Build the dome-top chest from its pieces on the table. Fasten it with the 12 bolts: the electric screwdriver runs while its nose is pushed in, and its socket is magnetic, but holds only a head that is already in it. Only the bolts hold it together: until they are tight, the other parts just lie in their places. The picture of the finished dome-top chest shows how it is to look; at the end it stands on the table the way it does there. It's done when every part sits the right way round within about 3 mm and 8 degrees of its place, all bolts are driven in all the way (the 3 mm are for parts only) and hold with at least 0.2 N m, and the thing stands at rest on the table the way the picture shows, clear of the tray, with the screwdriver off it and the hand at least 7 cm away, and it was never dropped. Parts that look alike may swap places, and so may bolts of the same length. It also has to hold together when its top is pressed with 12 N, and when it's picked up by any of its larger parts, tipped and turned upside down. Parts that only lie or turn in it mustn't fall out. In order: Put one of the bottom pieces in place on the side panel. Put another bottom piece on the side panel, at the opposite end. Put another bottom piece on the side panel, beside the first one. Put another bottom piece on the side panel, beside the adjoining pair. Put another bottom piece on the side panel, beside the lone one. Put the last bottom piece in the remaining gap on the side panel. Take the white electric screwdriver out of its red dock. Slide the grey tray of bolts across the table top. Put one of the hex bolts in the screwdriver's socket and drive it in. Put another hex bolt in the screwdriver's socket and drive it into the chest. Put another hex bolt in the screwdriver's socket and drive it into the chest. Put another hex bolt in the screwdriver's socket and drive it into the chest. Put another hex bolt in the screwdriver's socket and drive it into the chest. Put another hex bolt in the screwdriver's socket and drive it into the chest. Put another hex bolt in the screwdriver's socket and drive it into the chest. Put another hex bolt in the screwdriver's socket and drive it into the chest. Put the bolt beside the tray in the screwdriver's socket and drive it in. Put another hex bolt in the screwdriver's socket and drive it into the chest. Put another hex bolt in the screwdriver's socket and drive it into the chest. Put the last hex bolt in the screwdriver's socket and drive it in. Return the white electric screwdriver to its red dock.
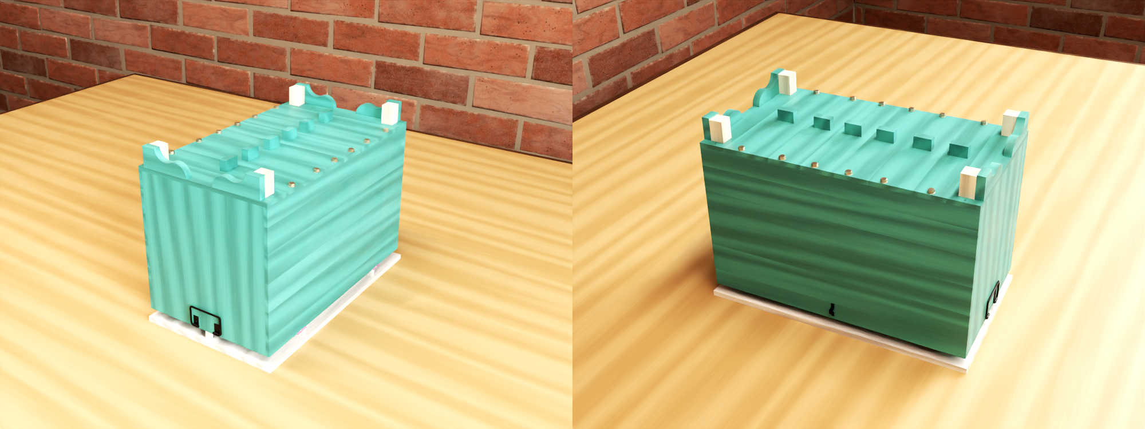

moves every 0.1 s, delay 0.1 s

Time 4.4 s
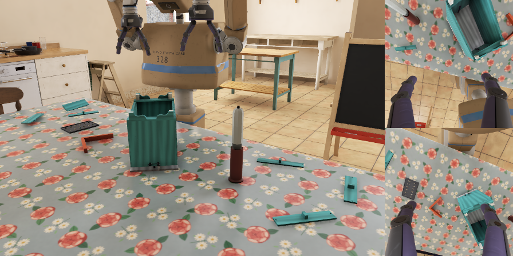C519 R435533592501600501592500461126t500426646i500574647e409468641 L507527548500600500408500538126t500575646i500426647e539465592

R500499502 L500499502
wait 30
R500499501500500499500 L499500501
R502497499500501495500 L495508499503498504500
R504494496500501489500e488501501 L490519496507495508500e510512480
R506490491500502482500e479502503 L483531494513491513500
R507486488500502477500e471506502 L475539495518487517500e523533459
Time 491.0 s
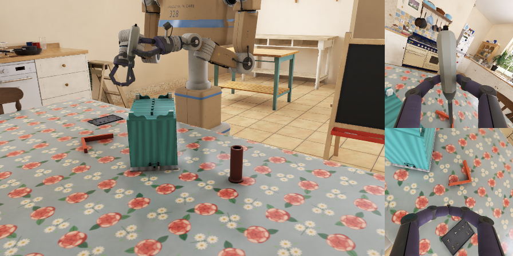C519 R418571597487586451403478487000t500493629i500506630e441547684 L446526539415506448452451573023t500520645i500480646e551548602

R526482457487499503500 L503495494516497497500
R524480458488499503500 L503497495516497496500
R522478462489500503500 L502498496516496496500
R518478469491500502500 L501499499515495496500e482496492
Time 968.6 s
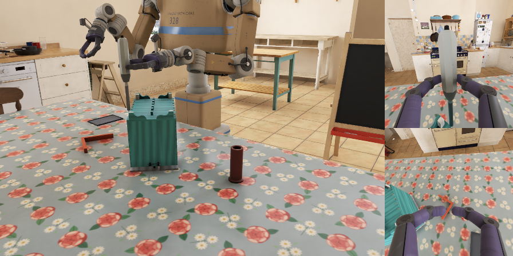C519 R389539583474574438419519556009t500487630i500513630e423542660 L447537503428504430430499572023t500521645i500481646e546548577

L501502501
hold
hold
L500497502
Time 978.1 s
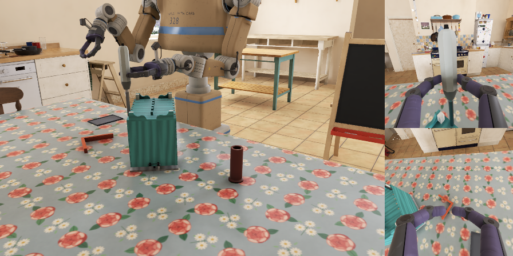C519 R389539583474574438419519556009t500487630i500513630e423542660 L447543502429503430430499571023t500521645i500481646e534551593

hold
hold
hold
hold
L501505501
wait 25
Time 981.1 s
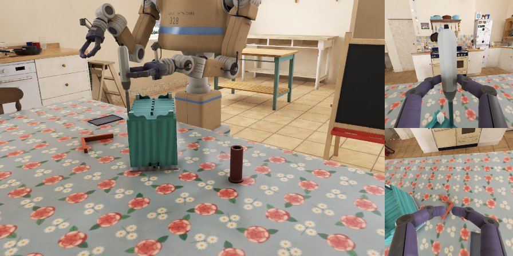C519 R389539583474574438419519556009t500487630i500513630e423542660 L446543502428503430430499572023t500521645i500481646e534551593

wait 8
L502503501501498499500
L501495502501493499500
L501486503500490499500e487497509
L501478504500492499500e492497501
L503468502498496501500
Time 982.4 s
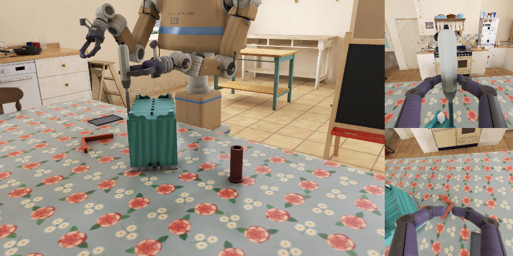C519 R389539583474574438419519556009t500487630i500513630e423542660 L447541502434505425425499566023t500521645i500481646e531551596

L508464500494498503500
L515461497489498506500
L528464492485497509500
L539472487484495510500
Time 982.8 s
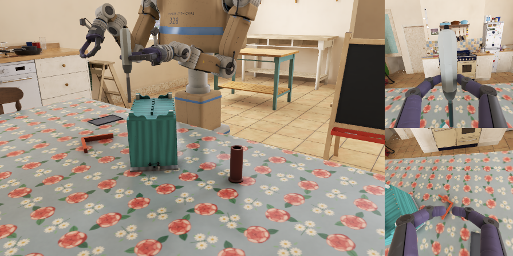C519 R389539583474574438419519556009t500487630i500513630e423542660 L451526502438493422422502562023t500521645i500481646e533551594

L548481485485495510500
L552488484487494510500
L554495484490493510500
L554499484493492508500
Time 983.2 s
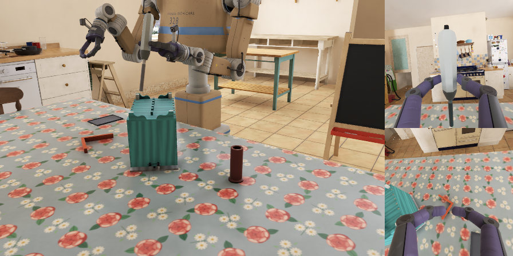C519 R389539583474574438419519556009t500487630i500513630e423542660 L468519496445472421418503556023t500521645i500481646e542553593

L554503484496491506500e521502500
L553505484499491505500
L551508486502491503500
L552511487505490502500
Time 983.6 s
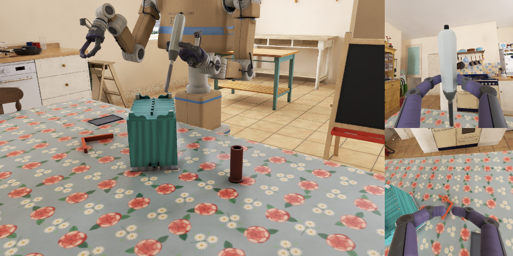C519 R389539583474574438419519556009t500487630i500513630e423542660 L490520489457462418412499547023t500521645i500481646e551554594

L550514487507490500500
L548516487509491498500
L547520487512491496500
L545524488514491495500
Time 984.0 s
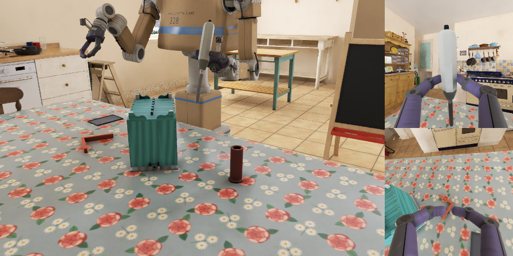C519 R389539583474574438419519556009t500487630i500513630e423542660 L513528483469472409406495533023t500521645i500481646e560555598

L542529488515491494500
L536534489515491493500
L526538492514491493500
L516539496511493494500e499500499
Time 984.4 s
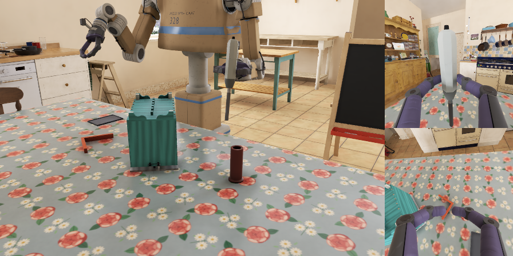C519 R389539583474574438419519556009t500487630i500513630e424542660 L529542478480494402402497521023t500521645i500481646e563555599

L507533500507496496500
L503523502
L500510503
hold
